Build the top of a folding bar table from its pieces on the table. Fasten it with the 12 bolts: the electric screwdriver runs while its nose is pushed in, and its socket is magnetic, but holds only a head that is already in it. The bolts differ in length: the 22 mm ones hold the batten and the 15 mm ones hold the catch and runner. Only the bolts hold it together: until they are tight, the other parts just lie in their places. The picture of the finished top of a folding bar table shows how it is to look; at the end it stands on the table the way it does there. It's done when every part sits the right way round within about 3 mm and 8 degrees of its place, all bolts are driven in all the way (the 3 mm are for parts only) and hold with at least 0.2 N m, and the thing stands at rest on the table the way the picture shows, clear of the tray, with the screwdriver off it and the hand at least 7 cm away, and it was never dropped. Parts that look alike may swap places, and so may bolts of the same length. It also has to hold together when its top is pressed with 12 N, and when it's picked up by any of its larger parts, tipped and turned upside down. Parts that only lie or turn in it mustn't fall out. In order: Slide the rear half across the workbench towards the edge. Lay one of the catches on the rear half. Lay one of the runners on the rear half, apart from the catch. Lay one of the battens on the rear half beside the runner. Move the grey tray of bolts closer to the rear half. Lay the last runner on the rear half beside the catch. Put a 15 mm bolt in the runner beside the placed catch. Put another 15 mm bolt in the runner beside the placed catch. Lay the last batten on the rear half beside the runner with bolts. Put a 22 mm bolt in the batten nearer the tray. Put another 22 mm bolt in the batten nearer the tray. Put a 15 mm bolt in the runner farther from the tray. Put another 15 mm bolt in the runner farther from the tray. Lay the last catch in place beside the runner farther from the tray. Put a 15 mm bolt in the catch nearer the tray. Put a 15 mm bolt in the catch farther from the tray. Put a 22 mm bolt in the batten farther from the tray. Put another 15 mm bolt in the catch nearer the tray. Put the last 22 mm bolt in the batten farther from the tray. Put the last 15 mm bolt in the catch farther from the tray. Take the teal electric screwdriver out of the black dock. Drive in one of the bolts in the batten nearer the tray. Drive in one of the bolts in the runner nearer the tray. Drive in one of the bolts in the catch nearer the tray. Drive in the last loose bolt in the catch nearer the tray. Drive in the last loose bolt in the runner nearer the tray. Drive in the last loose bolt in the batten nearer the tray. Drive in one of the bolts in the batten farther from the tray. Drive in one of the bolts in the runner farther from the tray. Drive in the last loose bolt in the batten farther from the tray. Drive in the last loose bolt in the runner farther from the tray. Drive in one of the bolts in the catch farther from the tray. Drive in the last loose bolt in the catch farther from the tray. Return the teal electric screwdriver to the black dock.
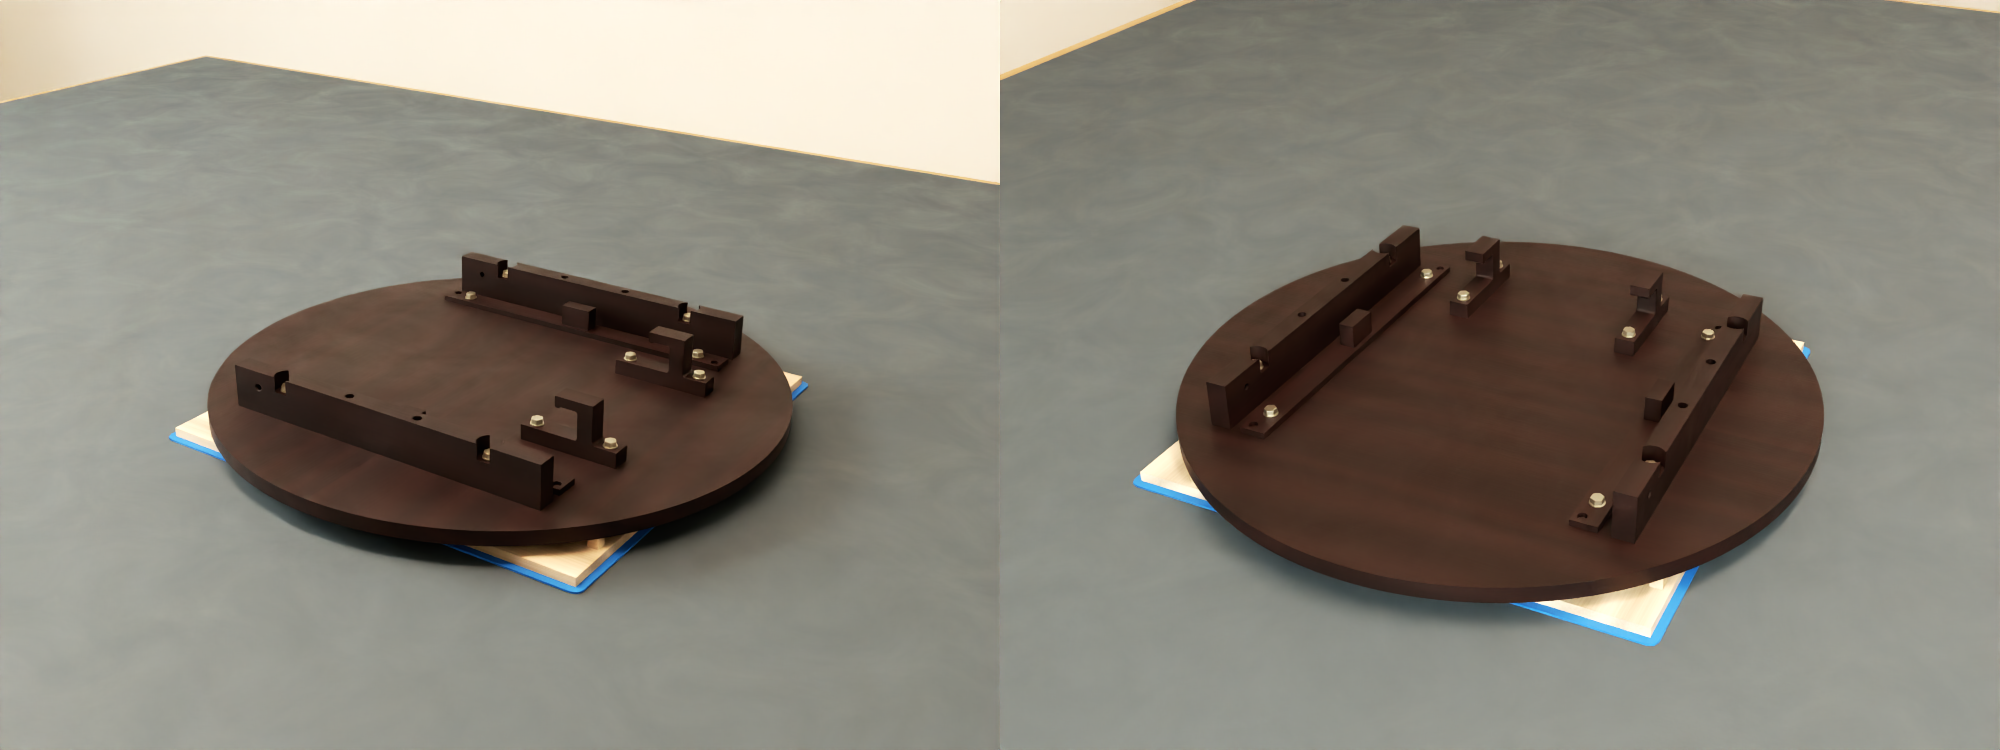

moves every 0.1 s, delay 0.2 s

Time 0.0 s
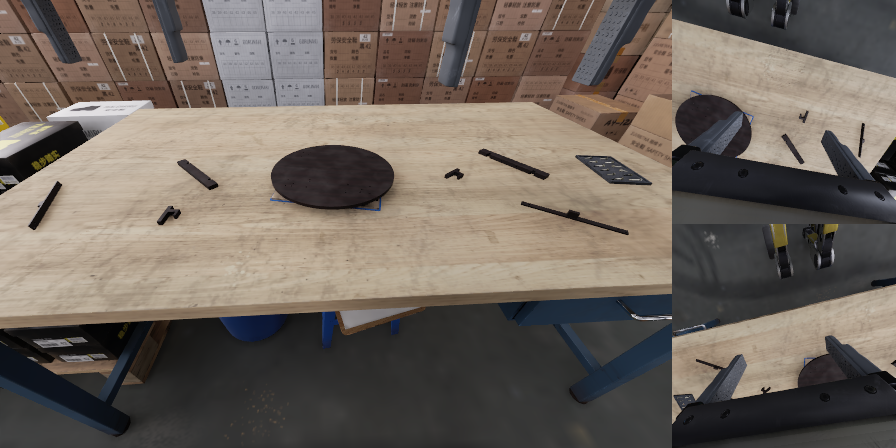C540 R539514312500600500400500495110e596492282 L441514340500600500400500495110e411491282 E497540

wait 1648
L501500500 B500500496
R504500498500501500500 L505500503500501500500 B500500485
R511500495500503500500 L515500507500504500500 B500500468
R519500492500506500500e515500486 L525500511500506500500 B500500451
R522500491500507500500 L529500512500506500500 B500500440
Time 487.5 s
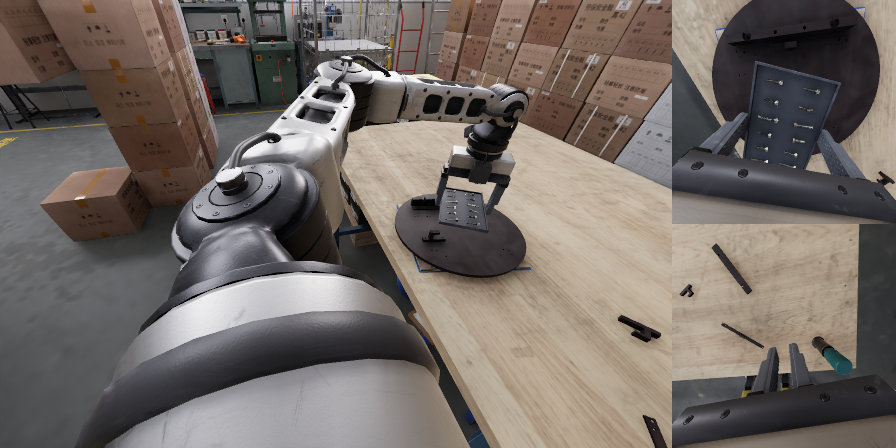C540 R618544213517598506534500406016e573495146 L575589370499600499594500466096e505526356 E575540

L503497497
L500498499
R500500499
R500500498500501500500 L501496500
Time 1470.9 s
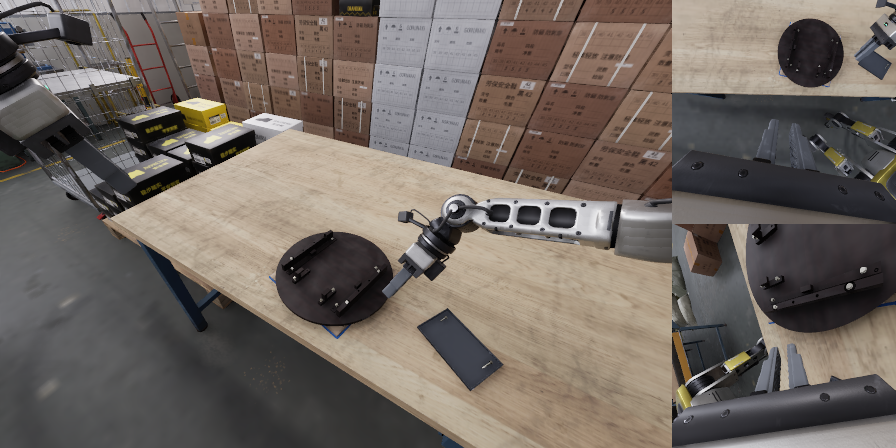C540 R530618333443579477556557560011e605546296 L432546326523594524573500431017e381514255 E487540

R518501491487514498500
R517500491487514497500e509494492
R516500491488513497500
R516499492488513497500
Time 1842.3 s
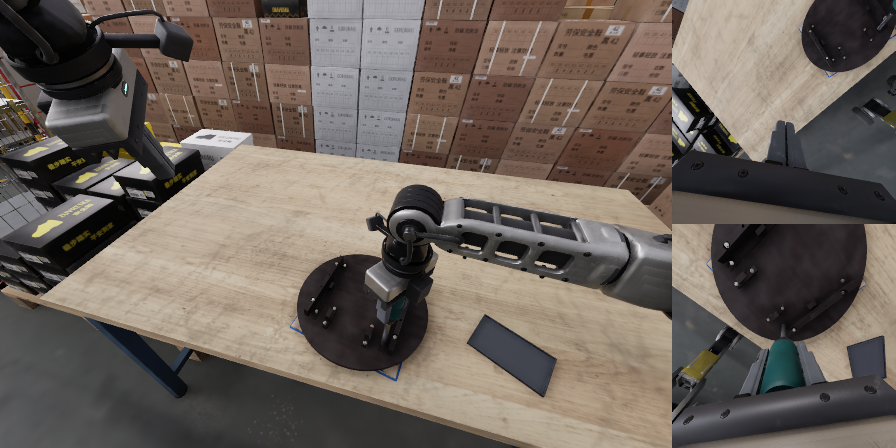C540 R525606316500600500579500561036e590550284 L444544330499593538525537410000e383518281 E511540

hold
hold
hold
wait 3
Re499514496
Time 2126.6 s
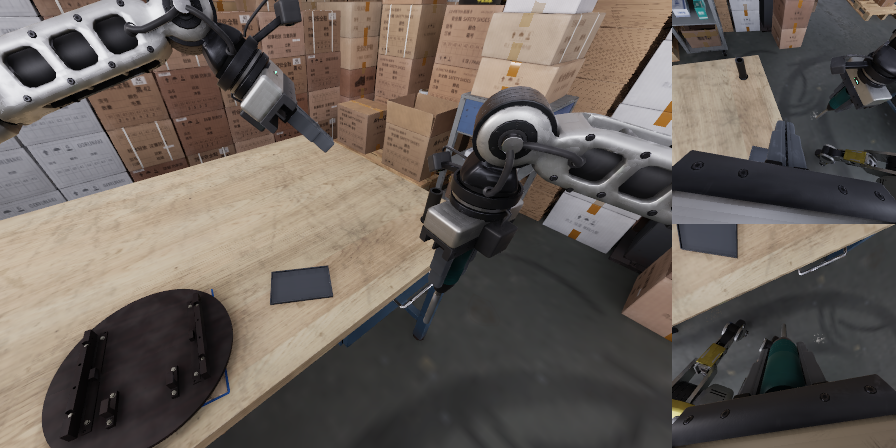C540 R541578312499600501588500548036e603536277 L498542347570571510514500401000e402523303 E511540

R497499501500499499500 L495500500 B500500422
R497499502 L495500499500499500500 B500500425
R496499502500499500500 L495500499 B500500428
R496499501500498500500 L494500500500498500500 B500500432
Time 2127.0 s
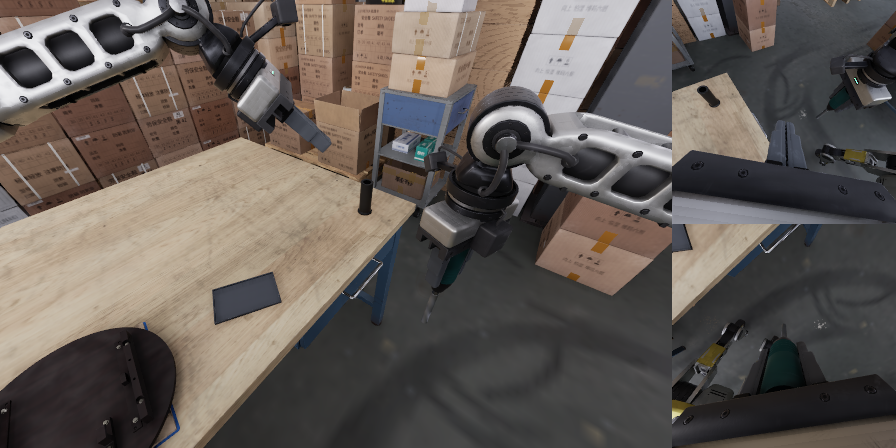C540 R540578313500600501587500549036e602536278 L497542347570571510515500401000e401524302 E511540

R495499501 L493500500 B500500435
R495499502500499500500 L493500500500498499500 B500500439
R495499502500498500500 L493500499 B500500443
R494499502500498500500 L492500499500498500500 B500500447
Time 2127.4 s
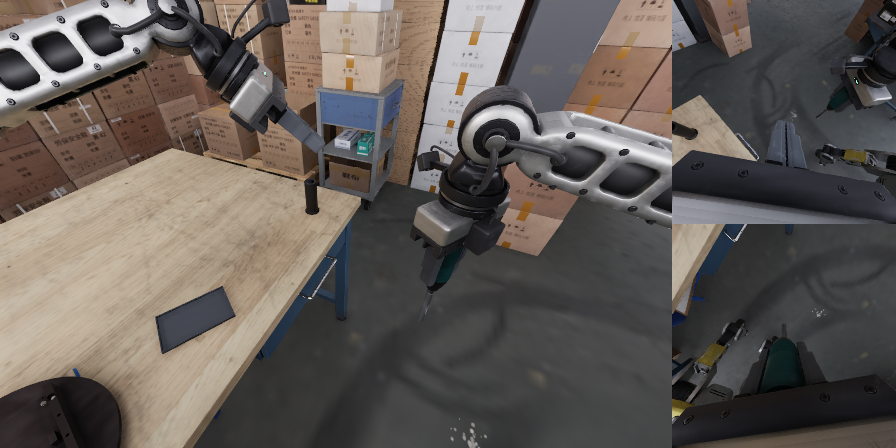C540 R538578314500600501586500551036e600536279 L494542347570571512517500401000e399524301 E511540

R493498503500498500500 L491499499 B500500452
R493498503500498500500 L491499500501498500500 B500500457
R493499503500498500500 L490500500501498500500 B500500462
R493499503500498500500 L490500499500498500500 B500500467
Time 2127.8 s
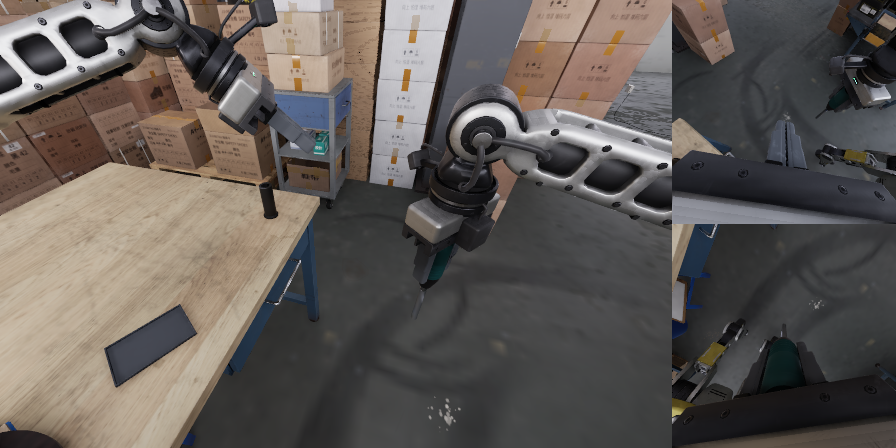C540 R535577315500600500585500553036e598536281 L491542347569571514520500402000e397524298 E511540

R492499502500498500500 L489500499500497500500 B500500472
R491499502500498500500 L489500499500497500500 B500500478
R491499503500497500500 L489500499500498500500 B500500483
R491499503500497500500 L489500498500498500500 B500500489
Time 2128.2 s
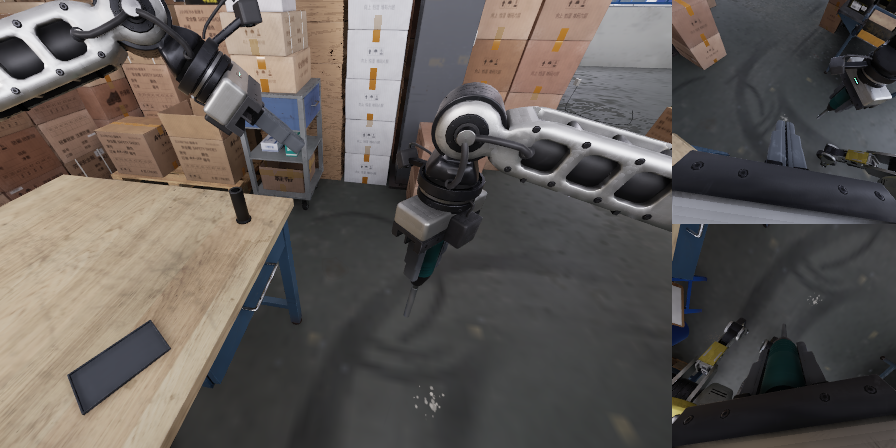C540 R532577316500600500583500556036e595535283 L486542347569571517524501403000e393525296 E511540

R491499503500498500500 L488500498500497500500 B500500495
R491499502501498500500 L488500498500497500500
R493499502501498500500 L490500499e494497493
R496499501500498500500e496503502 L495500499500499500500
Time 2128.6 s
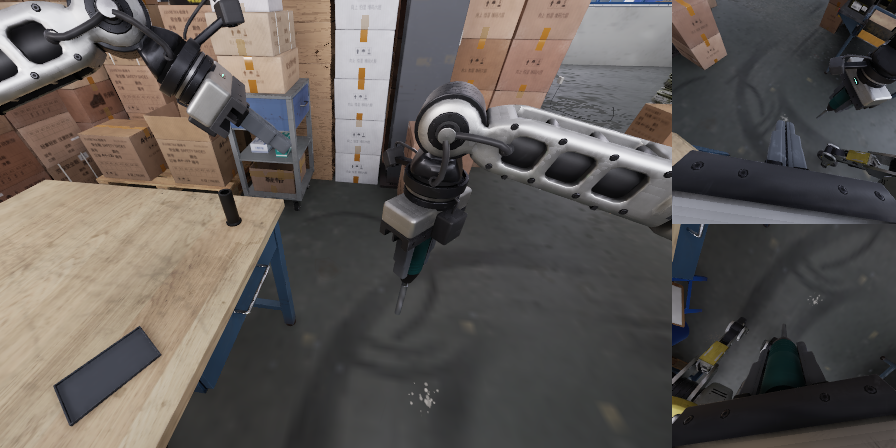C540 R528577317500600501581500559036e592535285 L481542346568570520527501404000e390525292 E511540

L498500499
R499500500 L498500500
L499499500
hold
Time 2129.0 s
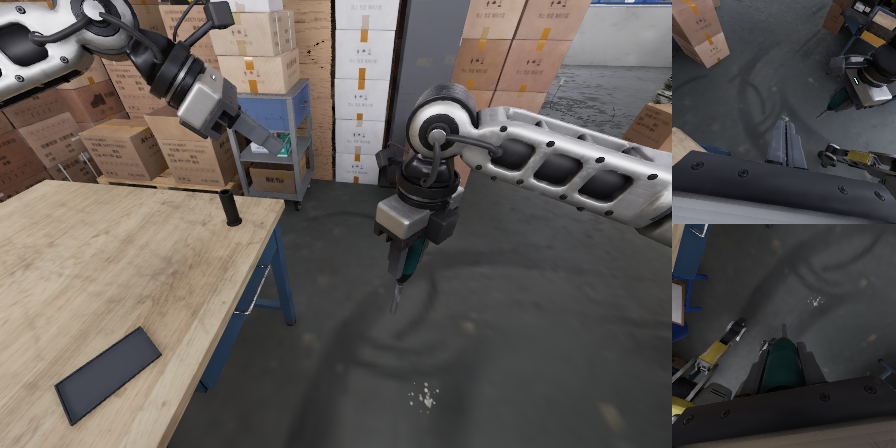C540 R527578318500600500580500560036e590536286 L479542346568570520528501404000e389525291 E511540

hold
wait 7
B506500501
R499499500 L498500500 B517500504
R497500502500499500500 L496501501500499500500 B531500507
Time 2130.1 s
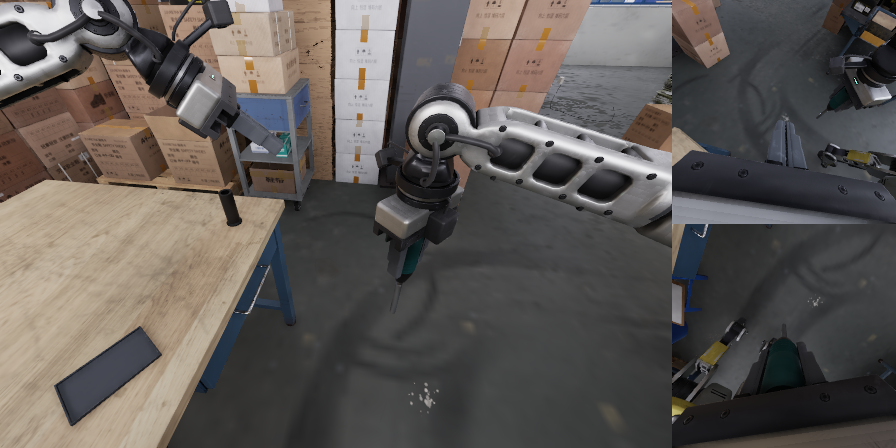C540 R527578318500600501580500560036e590536286 L479542346568570521528501404000e389525291 E511540

R496500503 L495502501 B543500510
R496500503499499500500 L495501501500499500500 B552501512
R497500502500499500500 L496500500 B559501513
R497499501500499500500 L497500500499499500500 B562501514
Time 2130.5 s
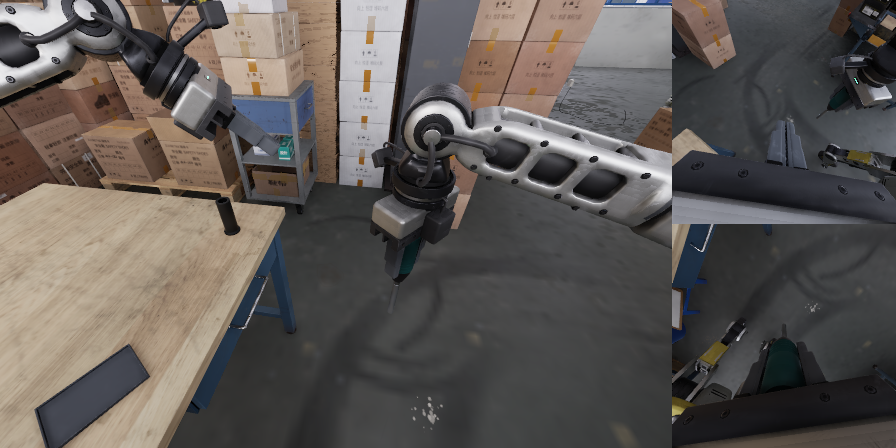C540 R525578318500600500579500561036e589536287 L477542346568570522529501404000e388526290 E511540

L499500500 B562501514
R499499500 L499500499 B559501513
R500499499 L499500499 B554500512
R501499499 L501500499 B546500511
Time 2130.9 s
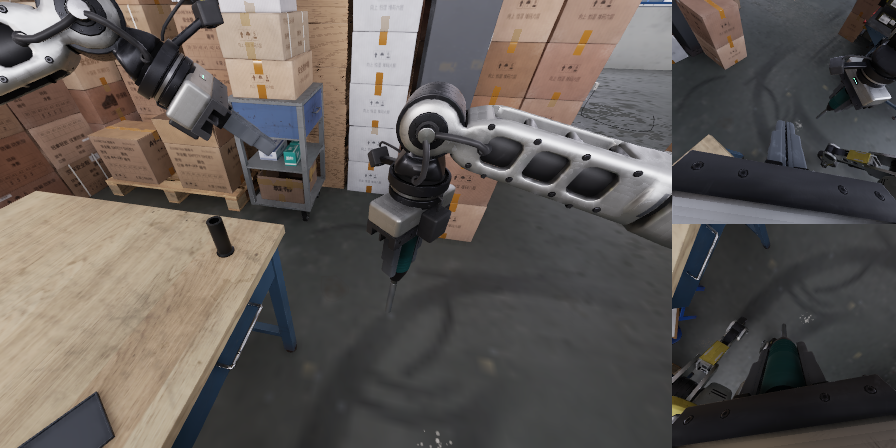C540 R525578318500600500578500562036e588536287 L477542345567571522530500405000e387526289 E511540

R502499499 L503499500 B535500508
R502498498 L503499499501501500500 B523500505
R503498497501501500500 L504499499 B510500503
L504499499500501500500 B501500504
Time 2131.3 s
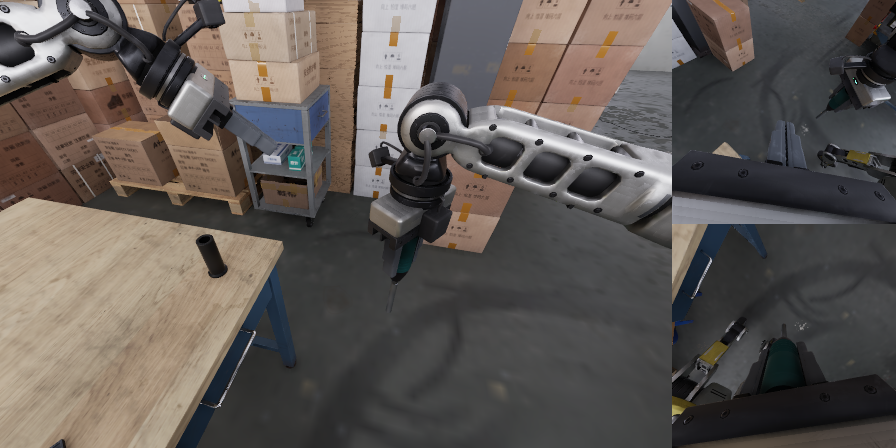C540 R525578318500600500578500562036e589536286 L477543346568571521530500404000e388525289 E511540

R499498499 L499499498500500500500 B498500510
R495499501500499500500 L492499498500499500500 B499500520
R490499503500497500500 L486500499500497500500 B501500529
R487499503500496500500 L484500497500496500500 B501500537
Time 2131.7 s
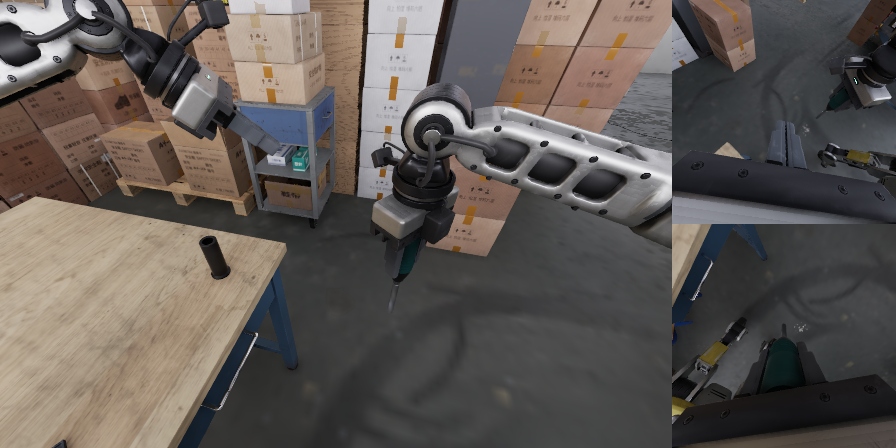C540 R525578318500600501579500562036e589536287 L477542346567571521530501404000e387526289 E511540

R487499503500496500500 L484500496500496500500 B501500544
R487499502500497500500 L484500496500497500500 B500500552
R488499502500497500500 L485500496500497500500 B500500558
R488499502500497500500 L486500496500497500500 B500500564
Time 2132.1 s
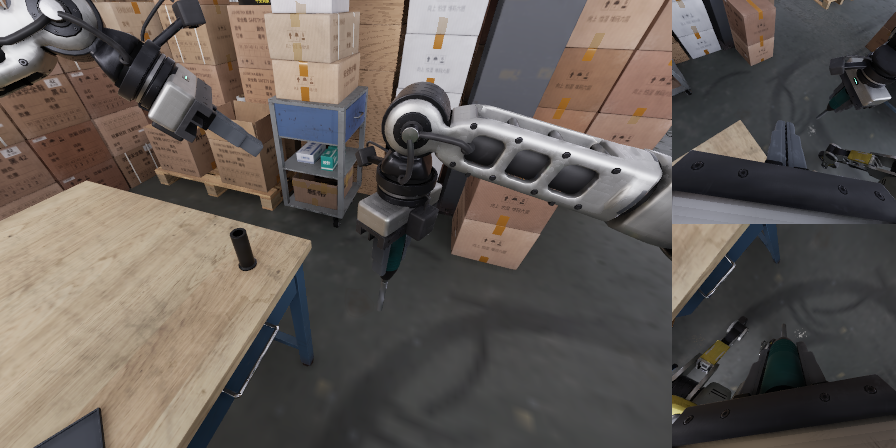C540 R520578320500600500575500566036e584536289 L470542344566571525535501406000e384527284 E511540

R490498502500497500500 L488500497500497500500 B500500569
R491499502501497500500 L489500497500497500500 B500500574
R492499501 L490500497 B500500577
R493499500500498500500 L492500497500498500500 B500500580
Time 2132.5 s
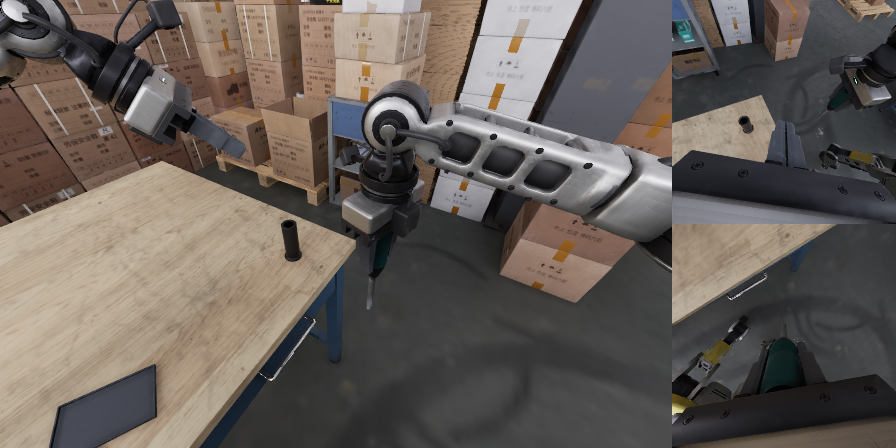C540 R515578321500600501572500569036e580536291 L465542343565571528539501408000e381527279 E511540

R495499500 L494500498 B500500581
R496499500500499500500 L495499499500499500500 B500500582
L497499499 B500500582
R499499500 L499500499 B500500581
